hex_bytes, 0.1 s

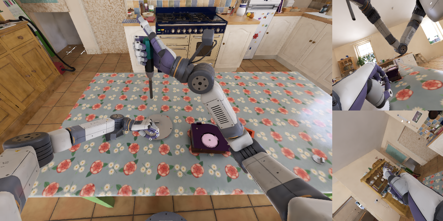R -107 131 355, -94 -17 -28, -25 -19 95, 0, tips 67 94 79, 22 42 73, 5 38 69, -11 35 67, -27 38 68. L -46 569 345, 71 64 -30, -69 72 -9, 0, tips 18 -41 106, 19 -53 107, 7 -45 63, -10 -43 56, -22 -42 51. Base. Camera 1390, 0 73 68, 100 0 0

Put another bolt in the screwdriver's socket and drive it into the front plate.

800800800800800800FFF80080080080080080080080080080080080080080080080E78A7E98AA830708FFF800800800800800800800800800800800800800800800800800800
